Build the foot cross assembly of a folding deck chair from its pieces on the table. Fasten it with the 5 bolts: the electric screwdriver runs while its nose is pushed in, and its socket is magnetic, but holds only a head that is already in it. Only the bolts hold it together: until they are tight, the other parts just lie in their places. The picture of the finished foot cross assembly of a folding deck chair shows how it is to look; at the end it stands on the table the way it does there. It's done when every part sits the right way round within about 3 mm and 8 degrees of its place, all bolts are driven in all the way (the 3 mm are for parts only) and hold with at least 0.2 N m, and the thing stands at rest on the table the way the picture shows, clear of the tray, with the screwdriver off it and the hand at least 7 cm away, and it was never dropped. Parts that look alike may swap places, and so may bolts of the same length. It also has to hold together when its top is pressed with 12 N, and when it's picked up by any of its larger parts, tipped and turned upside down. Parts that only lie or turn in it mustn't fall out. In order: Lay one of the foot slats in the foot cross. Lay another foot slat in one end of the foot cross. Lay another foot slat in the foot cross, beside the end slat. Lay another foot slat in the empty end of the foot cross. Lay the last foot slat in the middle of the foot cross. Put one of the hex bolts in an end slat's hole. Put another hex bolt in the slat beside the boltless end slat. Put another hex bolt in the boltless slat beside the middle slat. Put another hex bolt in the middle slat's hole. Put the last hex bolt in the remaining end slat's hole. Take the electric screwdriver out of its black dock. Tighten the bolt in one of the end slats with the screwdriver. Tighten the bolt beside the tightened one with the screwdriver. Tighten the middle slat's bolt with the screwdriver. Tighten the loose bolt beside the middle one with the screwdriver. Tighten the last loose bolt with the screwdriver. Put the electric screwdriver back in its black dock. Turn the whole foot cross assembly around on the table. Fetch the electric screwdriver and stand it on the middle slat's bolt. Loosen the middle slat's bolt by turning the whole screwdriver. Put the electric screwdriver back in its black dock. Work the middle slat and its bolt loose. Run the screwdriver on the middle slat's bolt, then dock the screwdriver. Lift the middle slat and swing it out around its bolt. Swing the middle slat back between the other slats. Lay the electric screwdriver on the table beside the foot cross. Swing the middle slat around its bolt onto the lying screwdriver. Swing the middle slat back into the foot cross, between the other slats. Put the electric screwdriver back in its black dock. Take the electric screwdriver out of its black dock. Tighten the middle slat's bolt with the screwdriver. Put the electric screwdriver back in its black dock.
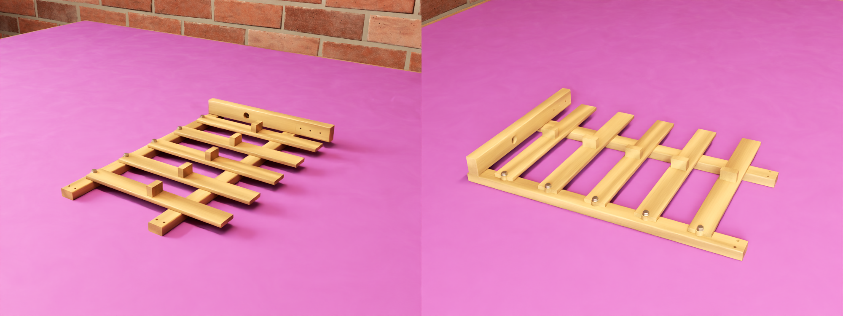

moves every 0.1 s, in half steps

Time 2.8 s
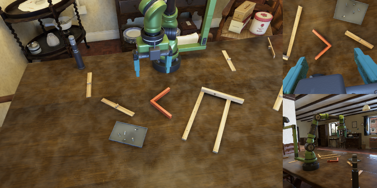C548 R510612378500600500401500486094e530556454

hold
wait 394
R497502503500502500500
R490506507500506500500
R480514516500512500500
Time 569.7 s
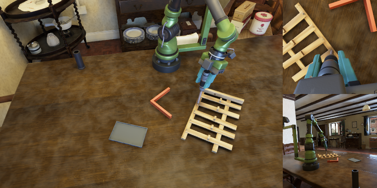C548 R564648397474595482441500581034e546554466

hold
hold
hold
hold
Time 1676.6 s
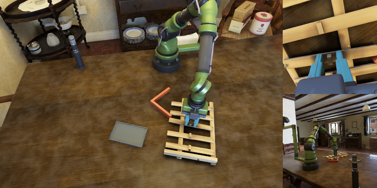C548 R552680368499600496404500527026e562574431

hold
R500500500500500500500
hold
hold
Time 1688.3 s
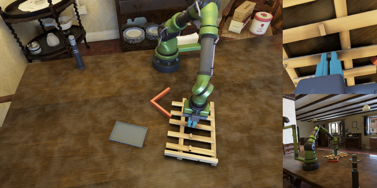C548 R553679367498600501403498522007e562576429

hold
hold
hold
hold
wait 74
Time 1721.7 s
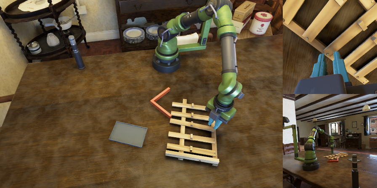C548 R575674362500600500436500577017e574582431

R510518499500508500500
R504514499
R501508499e508508500
hold
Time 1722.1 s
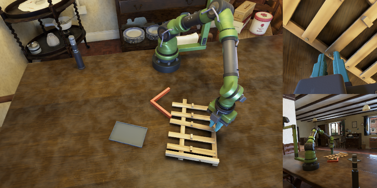C548 R576677362500600500439500579017e576584431

R500502500
hold
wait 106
R500504500
R500506500
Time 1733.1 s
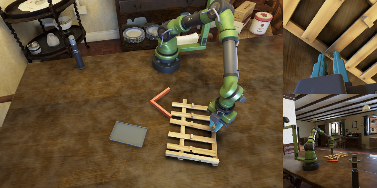C548 R576677362500600500438500579017e576584430

R500508500500502500500
R500508500
R500506500
R499504501
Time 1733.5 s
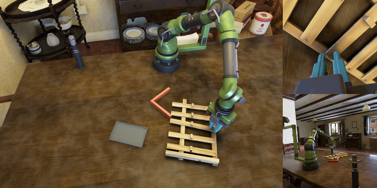C548 R576679361500600500439500579017e577585430

R497504500
hold
R501500499
hold
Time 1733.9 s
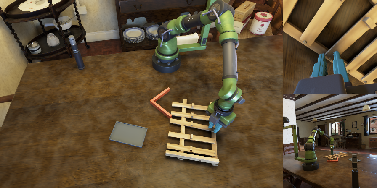C548 R576680361500600500439500579017e577585430

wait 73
R500500500500500500483
hold
hold
hold
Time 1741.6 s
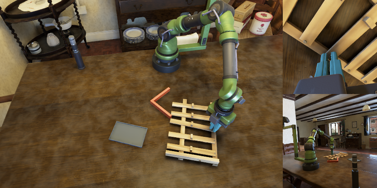C548 R576680361500600500439500579007e577585430

hold
hold
hold
hold
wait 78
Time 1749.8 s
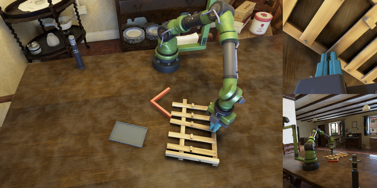C548 R576680361500600500439500579006e577585430

R500500500500496500500
R500500500500490500500
R500500500500480500500
R500500500499470499500
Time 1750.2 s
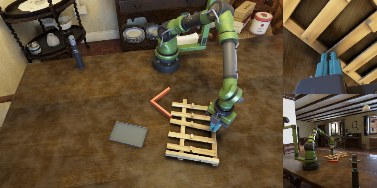C548 R576680361500600500431500572006e576585430

R500500500499466499500
R499500501500464500500
R499500501501462501500
R500500500500462500500
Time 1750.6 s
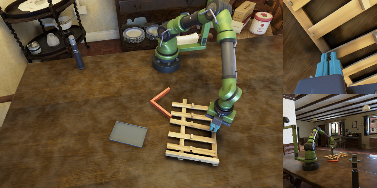C548 R576680362500600500413500550006e573583429

R500500500500464500500
R500500500500464500500
R500500500500464500500
R500500500500464500500
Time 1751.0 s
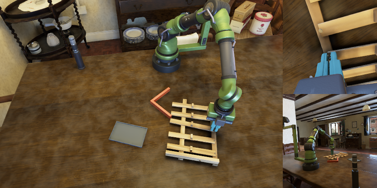C548 R576680362500600500403500524006e571582428

R500500500500472500500
R500500500500484500500
R500500500500492500500
hold
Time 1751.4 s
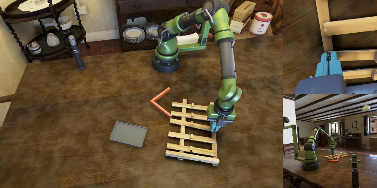C548 R576680362500600500401500513006e570582428

hold
hold
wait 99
R500500500500506500500
R500502500500512500500
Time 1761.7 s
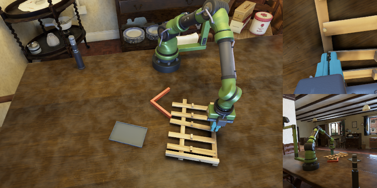C548 R576680362500600500401500516006e570582428

R500502500500522500500
R500502500500532500500
R499502501500538500500
R499502501500540500500
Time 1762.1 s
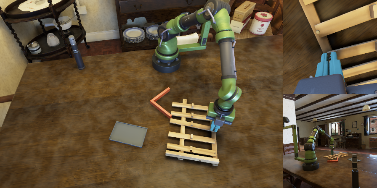C548 R576680362501600500408501540006e571582428

R499502501500540500500
R500502500501538501500
R500502500501538501500
R500502500500538500500e518510505
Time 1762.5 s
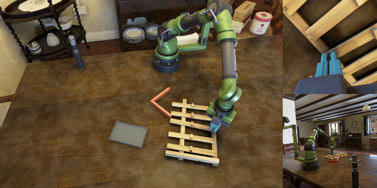C548 R576680362500600500424500565006e574584429

R500502500500538500500
R500502500500538500500
R500502500500538500500
R499502501500534500500
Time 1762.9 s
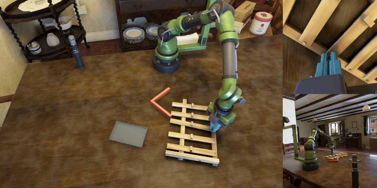C548 R576680361501600500446500584006e577585430

R500502500500524500500
R500502500501514501500
hold
R500502500500502500500
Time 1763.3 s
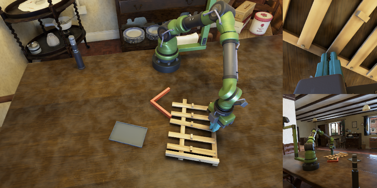C548 R576680361500600501454500589006e578586430

hold
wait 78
R500502500500498500515
R500502500500498500511
hold
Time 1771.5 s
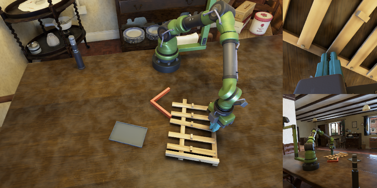C548 R576680362500600500454500589006e578586430

hold
hold
hold
hold
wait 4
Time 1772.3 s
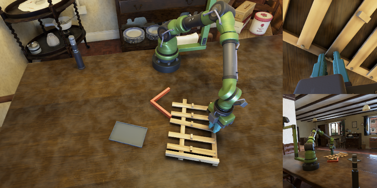C548 R576680361500600500453500589017e578586430

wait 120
R499492501
R499486501
R497482500499498501500
R493482501499494501509
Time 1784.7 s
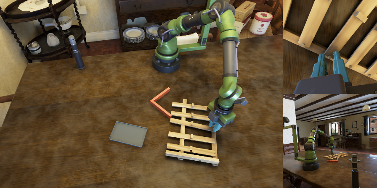C548 R576677362500600500453500588017e578585431

R487486504500486500500
R480494505499478501500
R471500507497470503500
R467500509500466503500
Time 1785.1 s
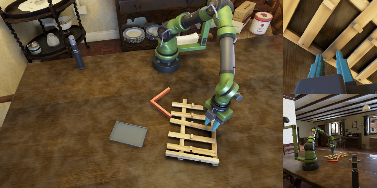C548 R571676363499600498439501579026e575581432

R466498510500464503500
R464496509497464503500
R464498509497464503500
R464498509497464503500
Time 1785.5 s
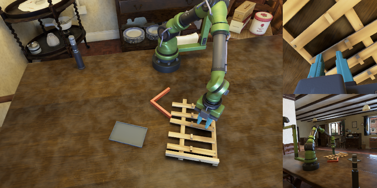C548 R563675365498600497420500560026e569577433

R466498510499464501500
R467498512499466501500
R470500509497468500500
R477500508497474500500
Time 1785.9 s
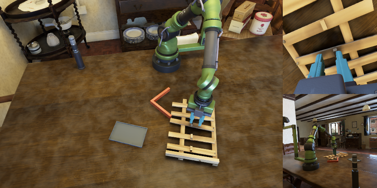C548 R556675367498600494407501536026e563573434

R484506507499484501500
R491512503499490501500
R494518500
R497520500
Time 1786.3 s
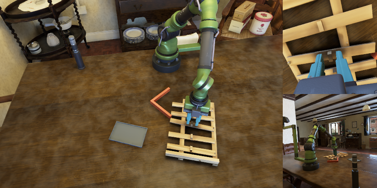C548 R553677368498600493404500528026e562572433

R500516500
R501510501
R500506500
hold
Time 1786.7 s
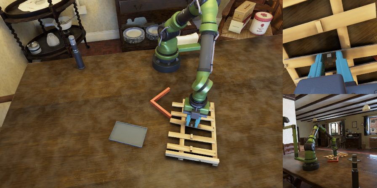C548 R554680368498600493404500528026e562573432

hold
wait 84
R500500500500498500474
hold
hold
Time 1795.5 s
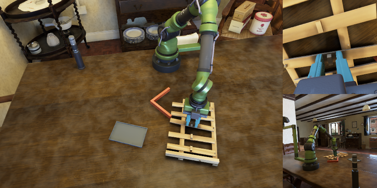C548 R554680368498600493404500527026e562573432

hold
hold
hold
hold
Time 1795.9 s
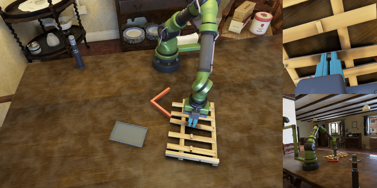C548 R554680368498600493404500527007e562573432

hold
hold
hold
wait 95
R500500500499500501500
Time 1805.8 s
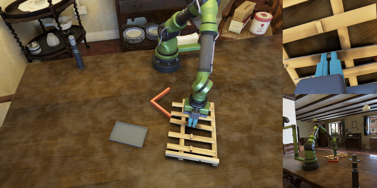C548 R554680368498600493404500527007e562573432

R500500500496500501500
R500498500494500503500
R500498500494500503500
R499498501493500501500
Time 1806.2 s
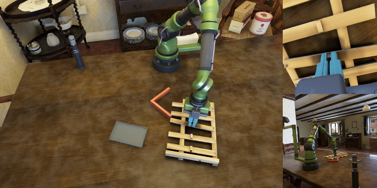C548 R554680368497599489404500528007e563573433

hold
hold
R501498499497500500500
hold
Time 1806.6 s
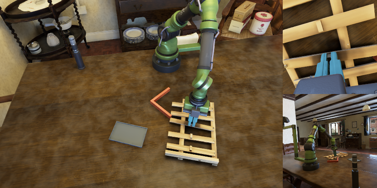C548 R553680368497599487404500528007e562572434

hold
hold
hold
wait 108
R499500499500498500500
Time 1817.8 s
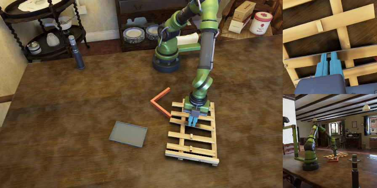C548 R553679368497599487404500528007e562572434

R500500497
R500500497500496500500
R499500496
R499500496500494500500
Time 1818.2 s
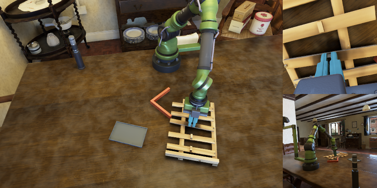C548 R553680367497599487403500526007e562572434

R499498496500492500500
R499498496500494500500
R500500494500494500500
R499500496499494501500
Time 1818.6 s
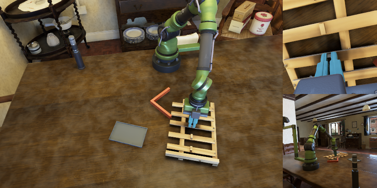C548 R553680366498599487402501522007e561572433

R499500496499494501500
hold
R499498499500496500500
R499498499
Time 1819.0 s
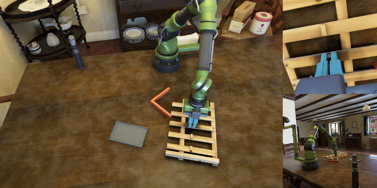C548 R553679366498599486402500518007e561572433

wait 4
R500500500
hold
hold
hold
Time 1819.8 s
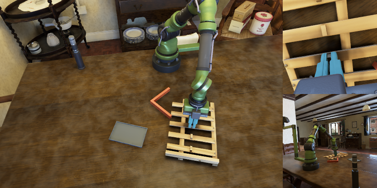C548 R553679366498599486402500518007e561572433

hold
hold
hold
hold
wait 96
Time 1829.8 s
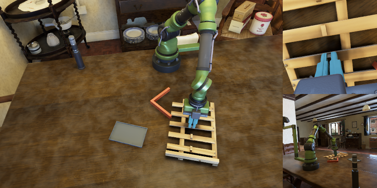C548 R553679366498599486402500518007e561572433

R500500500503500500500
R500500500506500500500
R499500499507500499500
R500500500510502499500
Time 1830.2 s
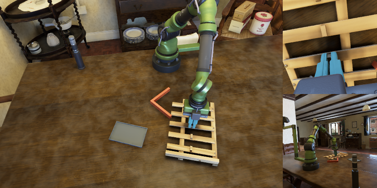C548 R553679366498599490402500518007e561573432

R501500499511502498500e506514486
R501500499511502498500
R501500499509500497500
R500500500506500497500
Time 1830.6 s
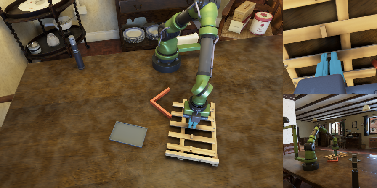C548 R553679366500600499402500519007e561576429

R500500500
hold
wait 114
R500502500
hold
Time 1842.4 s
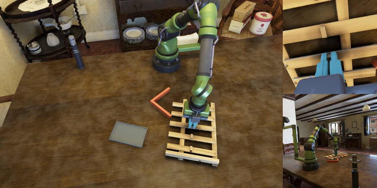C548 R553680366500600499402501519007e561576428

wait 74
R499502499501500501519
hold
hold
hold
